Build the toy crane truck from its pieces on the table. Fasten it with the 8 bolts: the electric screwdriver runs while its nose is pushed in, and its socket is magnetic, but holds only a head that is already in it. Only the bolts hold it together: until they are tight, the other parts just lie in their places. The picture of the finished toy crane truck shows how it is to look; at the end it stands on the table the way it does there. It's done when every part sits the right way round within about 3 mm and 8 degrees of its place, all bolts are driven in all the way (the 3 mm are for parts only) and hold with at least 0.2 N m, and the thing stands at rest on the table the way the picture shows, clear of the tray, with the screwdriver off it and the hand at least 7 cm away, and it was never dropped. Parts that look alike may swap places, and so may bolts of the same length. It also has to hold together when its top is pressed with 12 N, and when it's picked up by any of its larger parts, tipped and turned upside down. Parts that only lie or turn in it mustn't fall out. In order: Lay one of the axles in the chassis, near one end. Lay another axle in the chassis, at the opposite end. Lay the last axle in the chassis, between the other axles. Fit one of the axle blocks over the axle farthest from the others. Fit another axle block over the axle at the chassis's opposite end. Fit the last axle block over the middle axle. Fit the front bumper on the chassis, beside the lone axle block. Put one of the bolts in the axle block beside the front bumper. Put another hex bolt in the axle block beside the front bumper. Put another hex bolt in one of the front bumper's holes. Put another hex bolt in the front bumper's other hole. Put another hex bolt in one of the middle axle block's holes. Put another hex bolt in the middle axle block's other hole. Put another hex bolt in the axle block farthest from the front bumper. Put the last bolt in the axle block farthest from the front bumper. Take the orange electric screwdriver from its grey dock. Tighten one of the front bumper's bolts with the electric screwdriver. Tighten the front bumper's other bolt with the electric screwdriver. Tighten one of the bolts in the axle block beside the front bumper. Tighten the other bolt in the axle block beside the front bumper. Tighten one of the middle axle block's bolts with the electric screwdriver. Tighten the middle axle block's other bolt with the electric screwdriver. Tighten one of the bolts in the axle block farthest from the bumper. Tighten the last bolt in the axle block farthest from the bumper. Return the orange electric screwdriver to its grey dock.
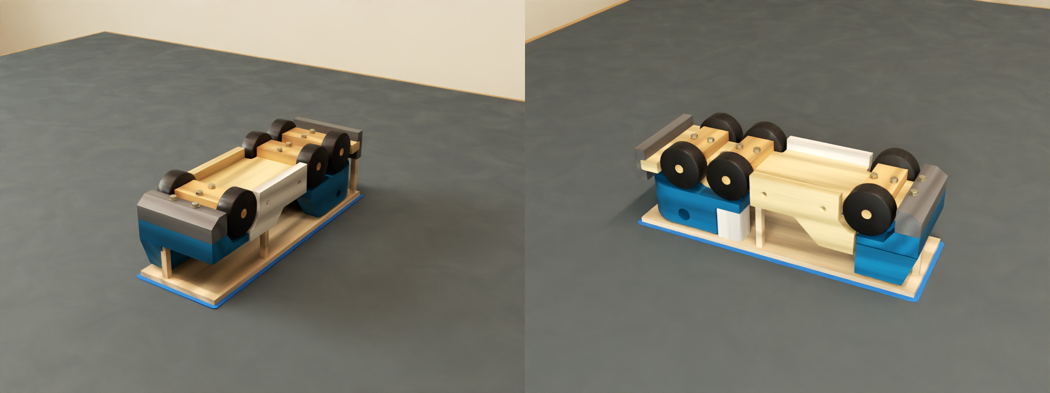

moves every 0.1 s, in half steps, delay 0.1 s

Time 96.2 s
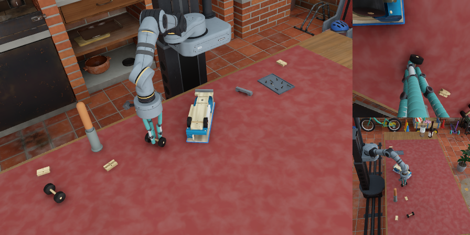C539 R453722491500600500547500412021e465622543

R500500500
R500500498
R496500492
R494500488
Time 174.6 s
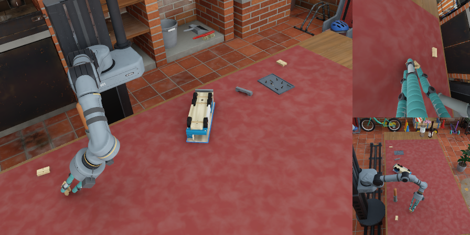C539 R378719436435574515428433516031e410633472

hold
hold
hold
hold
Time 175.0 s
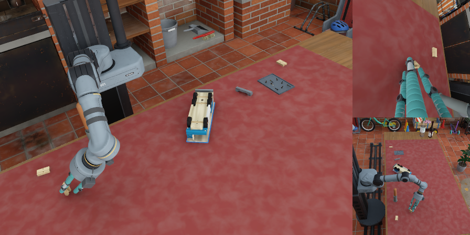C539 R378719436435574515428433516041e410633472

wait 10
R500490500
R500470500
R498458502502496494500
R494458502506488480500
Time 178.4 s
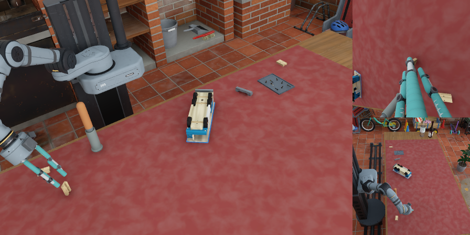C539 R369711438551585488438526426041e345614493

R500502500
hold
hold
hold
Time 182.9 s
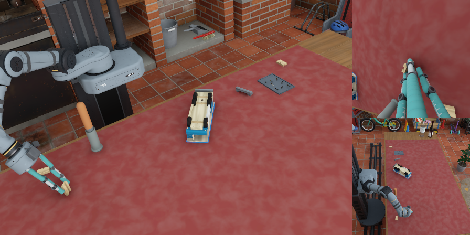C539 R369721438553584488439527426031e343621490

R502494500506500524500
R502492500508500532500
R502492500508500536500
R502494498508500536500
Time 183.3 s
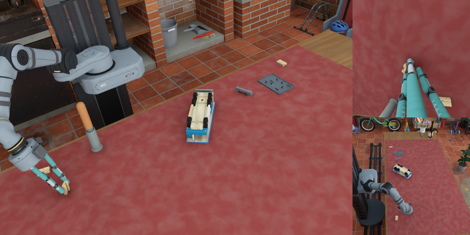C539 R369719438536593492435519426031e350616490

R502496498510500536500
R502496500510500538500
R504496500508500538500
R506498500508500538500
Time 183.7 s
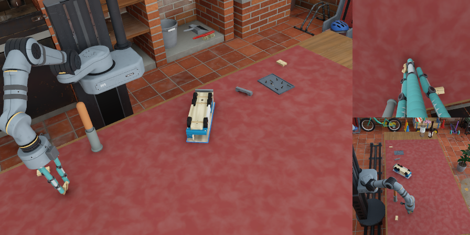C539 R370718438510599498432505427031e363611488

R504500500510500538500
R504502498510500538500
R504502498510500538500
R502502498508500538500
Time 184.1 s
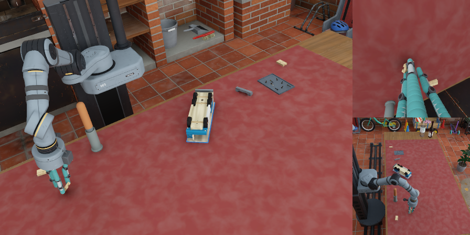C539 R371718437483598504432492427031e377612484

R502504498508500538500
R506506498508500538500
R508508498508500538500
R510512498508500534500
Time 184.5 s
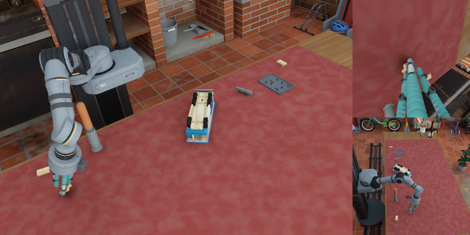C539 R372719437457590510436478426031e391619478

R512514500506500526500
R510516500
R506518500500498504500
hold
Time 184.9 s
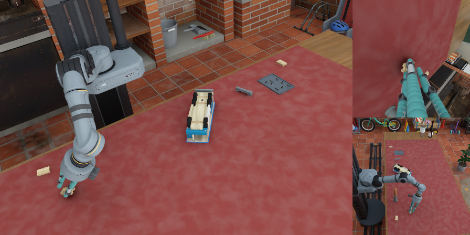C539 R374722436444582513440471425031e402628474

R500506500
hold
hold
hold
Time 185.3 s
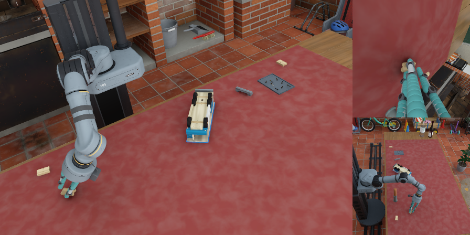C539 R374723436443582512441470425031e403629474

hold
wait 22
R498490502
R498470502
R498454502
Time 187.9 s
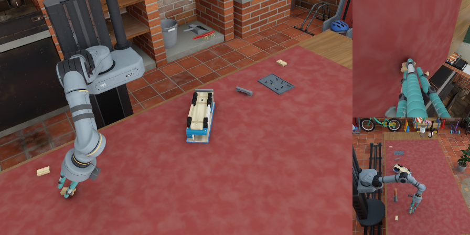C539 R374721437444582512441471425031e402628474

R500454502
R502468502
R500486500
R500498500
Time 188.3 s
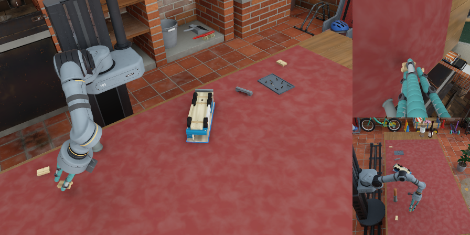C539 R374713437444582512441471425031e402622476

R500500500
hold
B500501500
B500508500
B500519500
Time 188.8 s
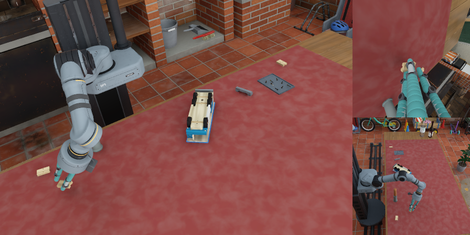C539 R374713437444582513441471425031e402622476

B500531500
B500542500
B500551500
B500557499
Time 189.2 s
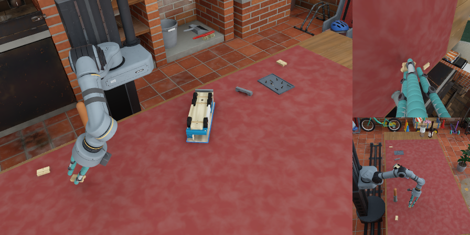C539 R387713444444582513440471425031e413622482

B500561499
B500564500
B499564500
B499561500
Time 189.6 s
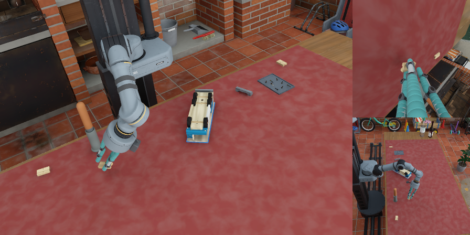C539 R411713457444582513440471425031e436622495

B500556500
B500550500
B500541499
B500531499
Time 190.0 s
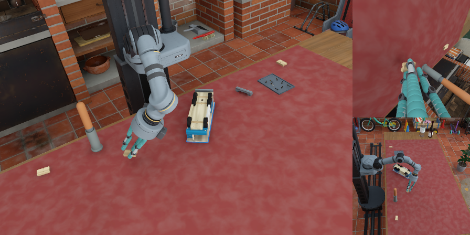C539 R433713469444582513441470425031e458622507

B500520500
B500509500
hold
hold
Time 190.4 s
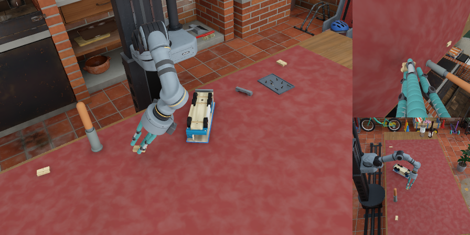C539 R439713473444582513440470425031e467622512

hold
hold
hold
hold
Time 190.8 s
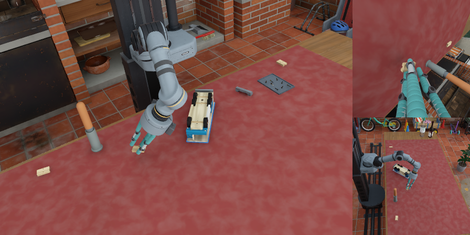C539 R438713472444582513440471425031e466622512

hold
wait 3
R502496500
R508480504
R516458510
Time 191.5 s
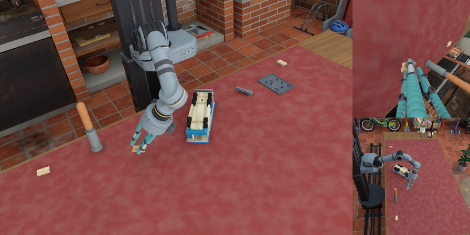C539 R439712473444582513440471425031e466622512

R534442516
R552436524
R570450528
R584468532502500502500
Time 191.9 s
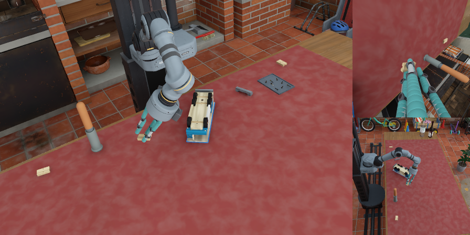C539 R448699476444582512440470425031e470614517

R592484534502498502500
R592494534
R590498536
R590500538
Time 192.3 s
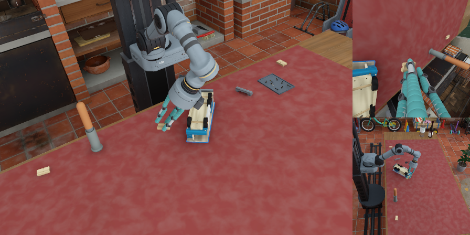C539 R467696484443582512441470425031e482612522

R590500536500498500500
R590498534
R588500536
R580506534502498498500
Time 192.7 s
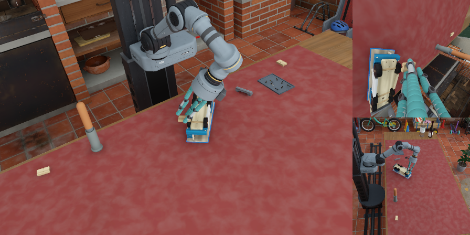C539 R488696492443582511442470424031e495613526

R556518524
R528526512500500500500
R508520504
hold
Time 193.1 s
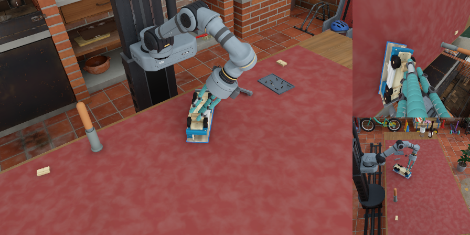C539 R498700497443581511443470423031e504616529

hold
hold
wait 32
R498500500
R494502502500502506500
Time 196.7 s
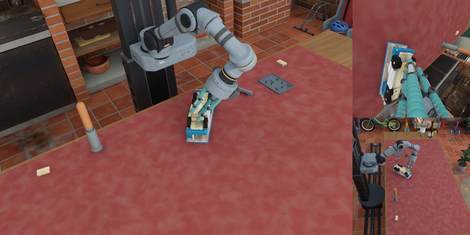C539 R498700497443582511443471423031e504616529

R494502504500502508500
hold
R500500502500500502500
hold
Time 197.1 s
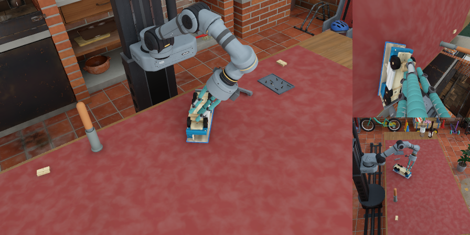C539 R497700497440579512443469424031e505617528

hold
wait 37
R500502500
R498504500
R498508500
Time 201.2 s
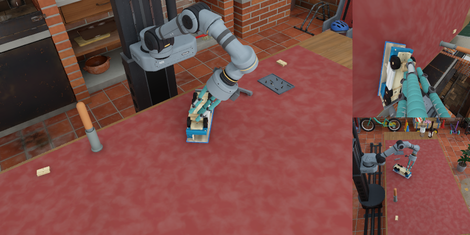C539 R497701497440579512443468424031e506617528

R500512500500502500500
R500514500
R500514500
R500514500
